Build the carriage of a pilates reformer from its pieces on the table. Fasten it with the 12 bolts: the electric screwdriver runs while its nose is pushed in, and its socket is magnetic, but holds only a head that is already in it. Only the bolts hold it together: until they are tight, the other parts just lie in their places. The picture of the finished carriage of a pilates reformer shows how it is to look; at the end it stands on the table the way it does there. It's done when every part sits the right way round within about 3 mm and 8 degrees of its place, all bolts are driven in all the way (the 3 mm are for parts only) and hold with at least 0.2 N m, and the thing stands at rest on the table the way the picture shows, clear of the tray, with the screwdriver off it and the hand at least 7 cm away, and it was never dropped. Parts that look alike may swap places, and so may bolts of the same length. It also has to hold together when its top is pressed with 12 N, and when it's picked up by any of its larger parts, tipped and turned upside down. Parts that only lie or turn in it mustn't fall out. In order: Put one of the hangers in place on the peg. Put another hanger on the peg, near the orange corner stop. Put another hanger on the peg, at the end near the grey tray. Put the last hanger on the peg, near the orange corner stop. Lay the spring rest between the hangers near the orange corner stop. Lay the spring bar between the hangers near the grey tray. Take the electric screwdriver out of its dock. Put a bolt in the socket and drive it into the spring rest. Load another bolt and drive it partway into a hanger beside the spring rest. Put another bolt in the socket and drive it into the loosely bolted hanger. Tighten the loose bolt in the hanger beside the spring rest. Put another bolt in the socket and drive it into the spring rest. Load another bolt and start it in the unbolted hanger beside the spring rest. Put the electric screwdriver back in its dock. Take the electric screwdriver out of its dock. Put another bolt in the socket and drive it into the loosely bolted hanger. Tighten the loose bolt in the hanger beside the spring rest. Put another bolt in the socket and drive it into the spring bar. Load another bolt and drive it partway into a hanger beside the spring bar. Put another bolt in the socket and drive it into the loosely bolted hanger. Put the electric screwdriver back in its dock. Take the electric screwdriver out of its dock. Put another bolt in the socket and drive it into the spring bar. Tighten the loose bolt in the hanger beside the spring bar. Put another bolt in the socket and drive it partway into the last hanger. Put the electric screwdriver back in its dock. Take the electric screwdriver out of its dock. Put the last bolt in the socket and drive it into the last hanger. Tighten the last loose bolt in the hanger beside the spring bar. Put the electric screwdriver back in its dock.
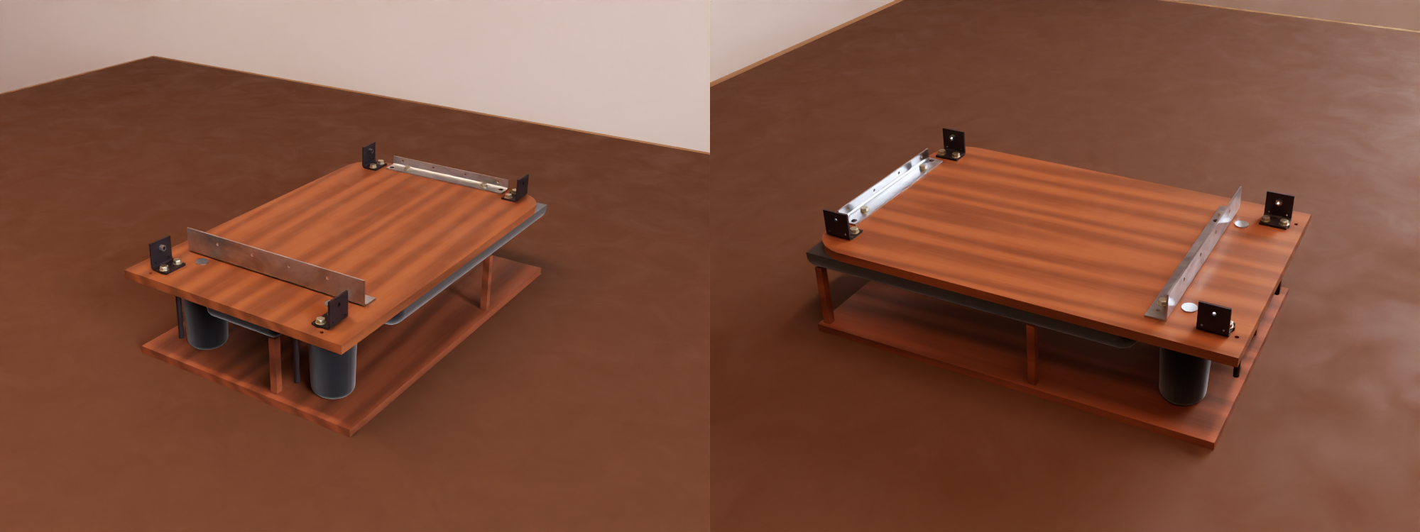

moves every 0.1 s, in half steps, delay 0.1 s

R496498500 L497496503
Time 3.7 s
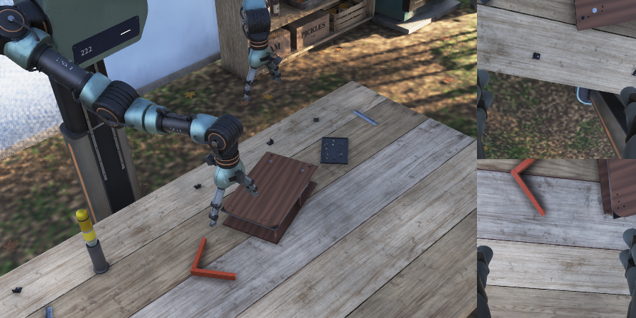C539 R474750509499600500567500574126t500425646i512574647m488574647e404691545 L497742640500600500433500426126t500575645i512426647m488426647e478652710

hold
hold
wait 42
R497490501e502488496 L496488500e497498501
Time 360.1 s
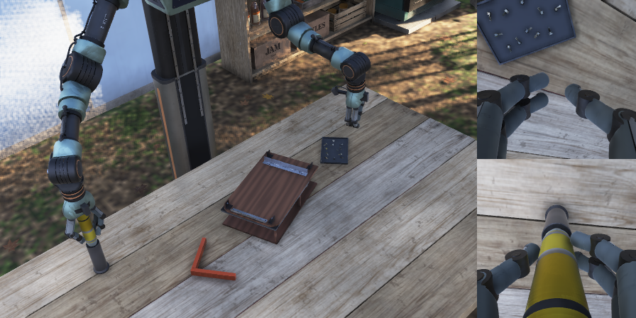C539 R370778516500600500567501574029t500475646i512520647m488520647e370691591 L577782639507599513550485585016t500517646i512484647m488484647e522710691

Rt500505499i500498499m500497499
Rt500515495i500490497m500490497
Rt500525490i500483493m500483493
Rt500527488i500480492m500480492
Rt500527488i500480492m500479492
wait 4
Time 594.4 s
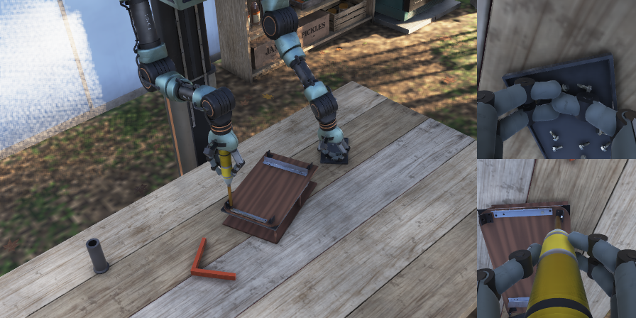C539 R469760556501600499413501549024t500479645i512519646m488520646e418711617 L559814629519598502413516546000t500505628i512495629m488496630e516706679

hold
hold
hold
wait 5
L498496504
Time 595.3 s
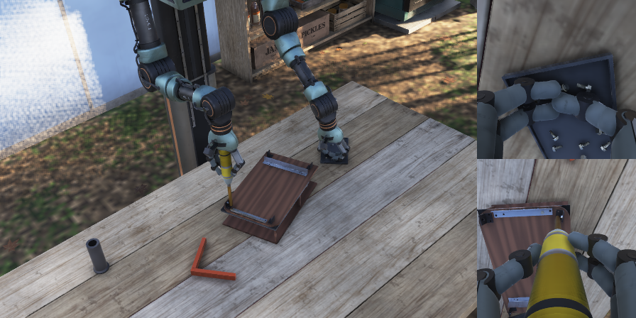C539 R469760556501600499413501549024t500479645i512519646m488520646e418711617 L559814629519598501413516546000t500505628i512495630m488496630e516706679

L498492504
L501484503
L503476503i500502499m500502499
L501474507
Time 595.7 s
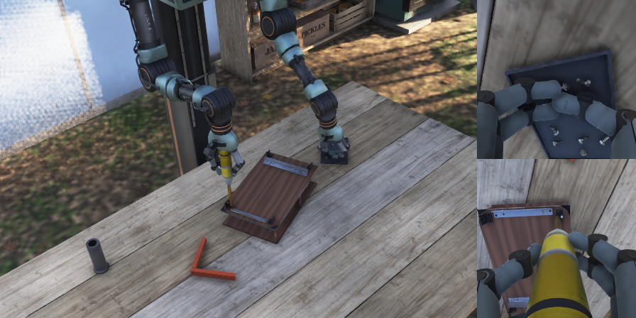C539 R469760556501600499413501549024t500479645i512519646m488520646e418711617 L559811630519598502413516546000t500505628i512496630m488496630e513707682

L501474507
L501480507
hold
hold
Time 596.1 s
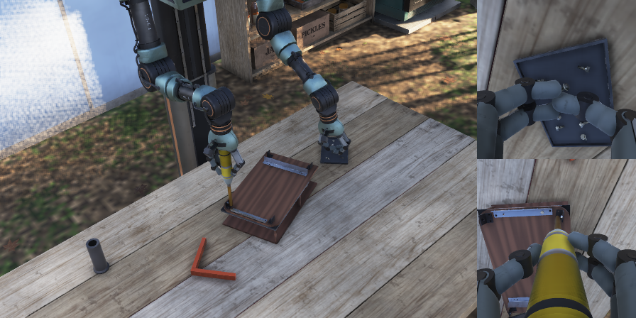C539 R469760556501600499413501549024t500479645i512519646m488520646e418711617 L559808631519598502413516546000t500505628i512496630m488496630e510709686

hold
hold
hold
L499496502
hold
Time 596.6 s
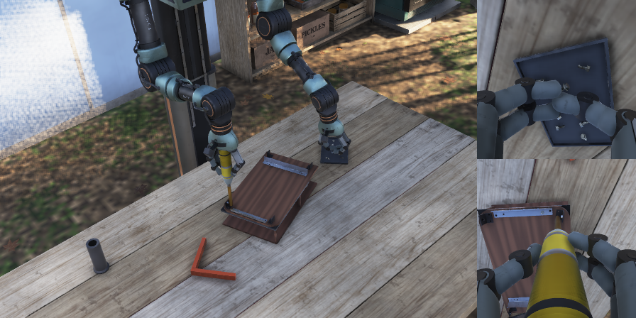C539 R469760556501600499413501549024t500479645i512519646m488520646e418711617 L559808631519598502413516546000t500505628i512496630m488496630e510709686

L499498502
hold
hold
hold
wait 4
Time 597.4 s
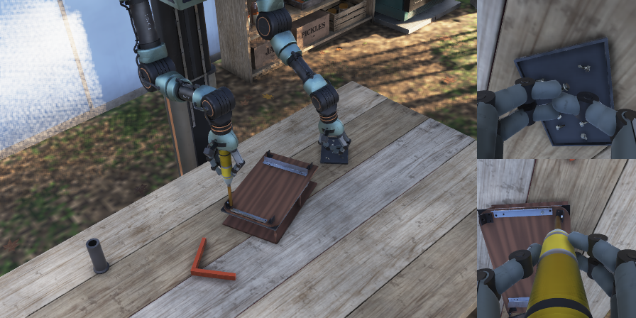C539 R469760556501600499413501549024t500479645i512519646m488520646e418711617 L559808631519598502413516546000t500505628i512496630m488496630e511709686

hold
hold
hold
hold
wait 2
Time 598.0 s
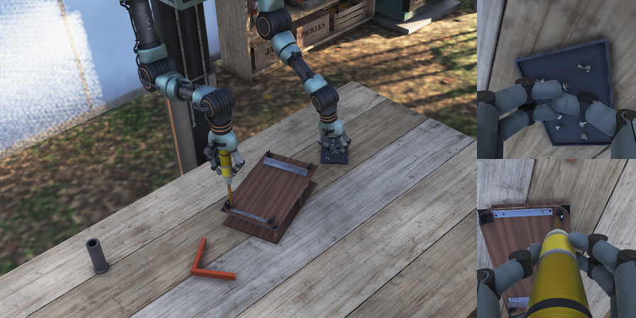C539 R469760556501600499413501549024t500479645i512519646m488520646e418711617 L559808631519598502413516546000t500505628i512496630m488496630e511709686

hold
hold
hold
hold
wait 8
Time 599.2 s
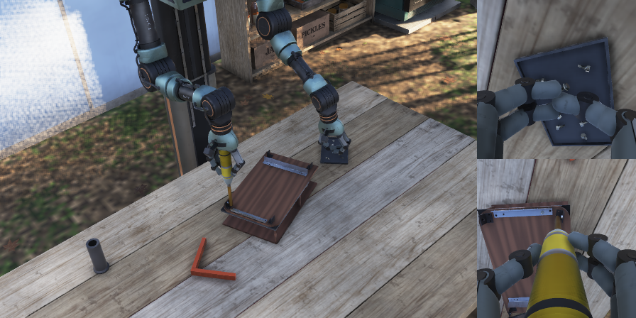C539 R469760556501600499413501549024t500479645i512519646m488520646e418711617 L559808631519598502413516546000t500505628i512496630m488496630e511709686

hold
hold
hold
hold
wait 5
